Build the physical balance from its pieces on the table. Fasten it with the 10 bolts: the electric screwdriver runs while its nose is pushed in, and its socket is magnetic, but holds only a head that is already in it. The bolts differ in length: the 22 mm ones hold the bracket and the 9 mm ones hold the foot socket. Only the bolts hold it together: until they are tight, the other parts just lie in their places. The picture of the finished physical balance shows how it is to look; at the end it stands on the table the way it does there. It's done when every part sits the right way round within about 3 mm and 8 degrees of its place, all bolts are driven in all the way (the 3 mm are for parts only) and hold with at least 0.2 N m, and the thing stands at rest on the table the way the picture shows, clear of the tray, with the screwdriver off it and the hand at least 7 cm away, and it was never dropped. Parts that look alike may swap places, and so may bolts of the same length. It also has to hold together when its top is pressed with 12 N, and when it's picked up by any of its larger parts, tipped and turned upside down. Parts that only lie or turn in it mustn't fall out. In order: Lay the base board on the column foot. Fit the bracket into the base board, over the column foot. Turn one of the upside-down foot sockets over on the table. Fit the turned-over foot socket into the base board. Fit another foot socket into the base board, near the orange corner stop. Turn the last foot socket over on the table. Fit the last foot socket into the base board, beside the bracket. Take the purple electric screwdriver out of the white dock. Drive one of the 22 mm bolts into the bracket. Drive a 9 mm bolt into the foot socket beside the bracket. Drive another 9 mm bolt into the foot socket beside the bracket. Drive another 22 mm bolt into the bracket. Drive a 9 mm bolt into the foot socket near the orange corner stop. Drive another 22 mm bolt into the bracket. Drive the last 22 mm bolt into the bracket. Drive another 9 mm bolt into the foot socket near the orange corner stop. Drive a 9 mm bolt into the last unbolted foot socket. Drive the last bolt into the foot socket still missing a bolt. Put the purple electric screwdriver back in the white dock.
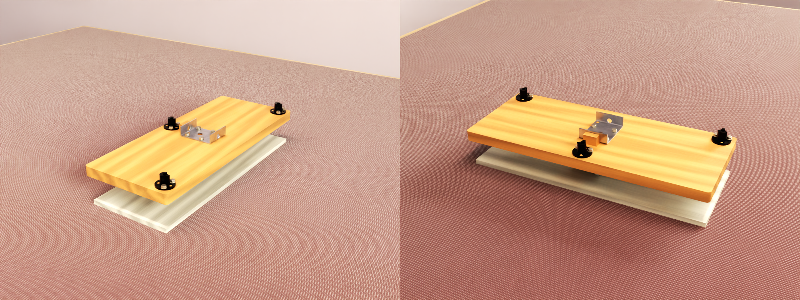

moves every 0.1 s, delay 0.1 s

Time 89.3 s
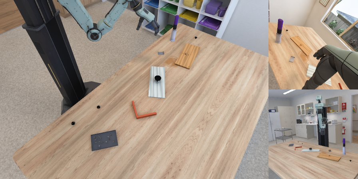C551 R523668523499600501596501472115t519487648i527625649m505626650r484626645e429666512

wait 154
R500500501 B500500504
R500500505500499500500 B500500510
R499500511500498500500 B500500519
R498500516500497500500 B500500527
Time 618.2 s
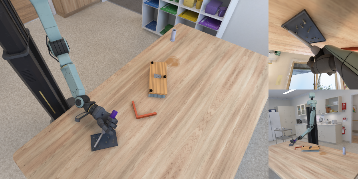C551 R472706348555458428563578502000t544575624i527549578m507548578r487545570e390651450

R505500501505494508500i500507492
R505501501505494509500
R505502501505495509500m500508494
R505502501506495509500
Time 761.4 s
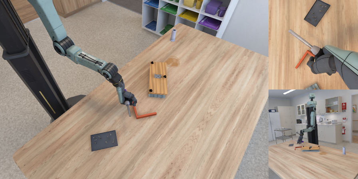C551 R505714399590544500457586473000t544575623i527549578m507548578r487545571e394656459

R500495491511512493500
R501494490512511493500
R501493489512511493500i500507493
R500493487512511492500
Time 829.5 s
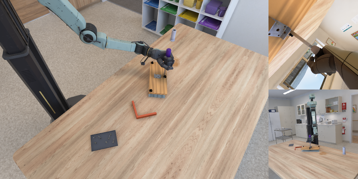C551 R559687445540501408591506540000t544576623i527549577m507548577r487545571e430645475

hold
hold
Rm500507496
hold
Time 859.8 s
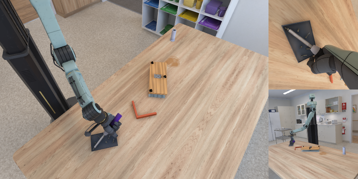C551 R481726351574560468472570565000t544576623i527549578m507548577r487545571e407645424

R493503508500492500500
R495502503
R497500497501499500500
R497500495
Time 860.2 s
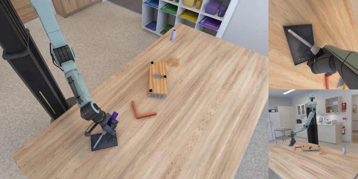C551 R478727354576560474465571562000t544576623i527549577m507548577r487546571e406646424

R498499495500501497500
R499497495496504493500r500501497
R499495495493506489500m500506495
R498494495492507487500
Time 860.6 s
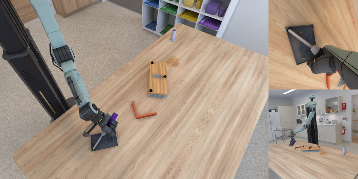C551 R478726352578554469472575559000t544576623i527549577m507548577r487545571e403648428

R498493495492507486500
R498493495491507486500
R497493495491508486500
R497492496491508486500
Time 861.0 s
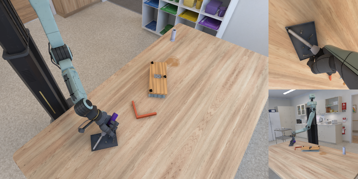C551 R478722349582534454493586550000t544576623i527549577m507548577r487545571e396653438

R496492497491508486500
R495493497491508486500m501507496
R495493497491507487500
R495493497492507487500
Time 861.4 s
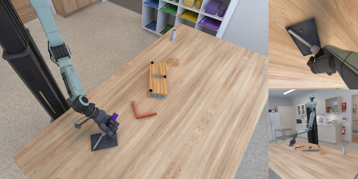C551 R478718347580511441515591537000t544576623i527549577m507548577r487545571e392656446

R495493498492508486500r500501498
R494493498491508486500m500507496
R494494499491507487500
R494494499493507489500
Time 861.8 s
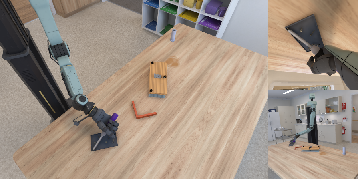C551 R476713345573487432536591522000t544576623i527549577m508548577r487545571e389657451

R494495500494506491500
R494496499495505492500m499506496
R495497498497503495500
R495497498i501507493
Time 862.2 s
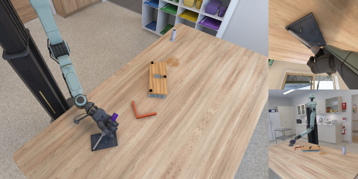C551 R474710345564473428549587511000t544576623i527549578m507548577r487545571e389658453

R496498499
R498499500501499501500
R501501502503497504500
R503501503505496507500
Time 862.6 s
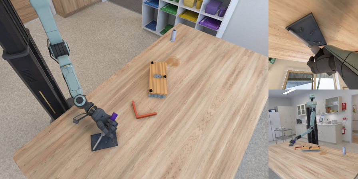C551 R473710345565473429549586512000t544576623i527549578m507548577r487545571e388658453

R504502503506495509500
R505504502507494511500
R505505501509493512500
R504505501510492513500
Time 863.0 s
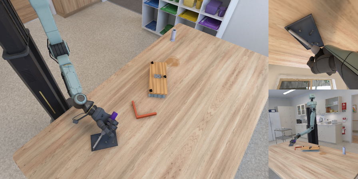C551 R475712347573489433535591524000t544576623i527549578m507548577r487545571e389658452

R504506502510492513500
R503507503510492513500
R504505503510492513500
R504505503510492513500
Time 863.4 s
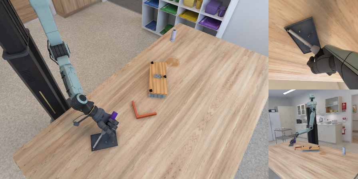C551 R477717348581513443514591540000t544576623i527549578m507548577r487545571e392656445

R504506504510492513500
R504507505510492513500
R503506505510492514500
R502505505510491514500r500502498
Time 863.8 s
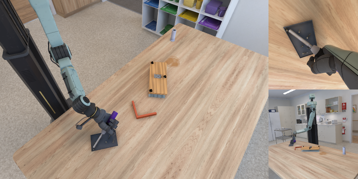C551 R478721351582536456491585552000t544576623i527549578m507548577r487545571e397653436

R502506505510491513500
R501506506511492513500i501507492m500506495
R501504506509493511500
R501501504505496507500
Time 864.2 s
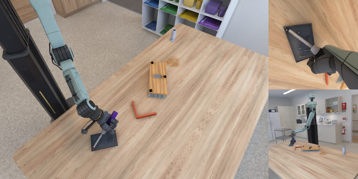C551 R478724354578556472470573561000t544576623i527549577m507548577r487545571e404647426

Rr500502497
R500499501
hold
hold
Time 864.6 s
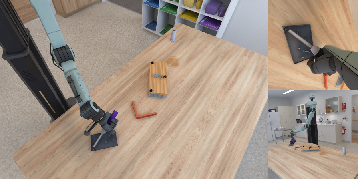C551 R478725355576560475466570562000t544576623i527549577m507548577r487545571e405647425

hold
Ri500507493m500507496
hold
hold
hold
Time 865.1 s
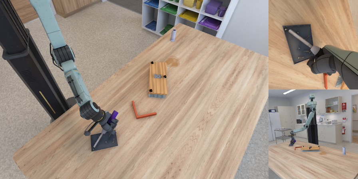C551 R478725355576559475466570562000t544576623i527549577m507548577r487545571e405646425

Rr499502498
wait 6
Rr500502497
Ri501507493
hold
hold
hold
hold
Rr501501497
hold
hold
hold
hold
Rr499502497
hold
hold
Rr500502498
hold
hold
hold
hold
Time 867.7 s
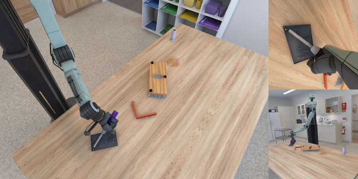C551 R478725355576559475466570562000t544576623i527549578m507548577r487545571e405646425

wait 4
R500499499
R503500495500504500500
R506501489500508500500
R506502487501509500500
R506502486501509501500
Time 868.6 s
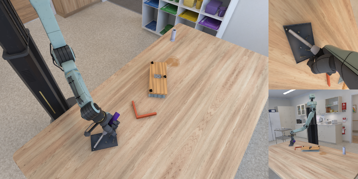C551 R480726350574559468472570565000t544576623i527549578m507548577r487545571e407645423

R506502485500510501500i501507492
R506502486500509500500
R501502492500506500500
R498500496
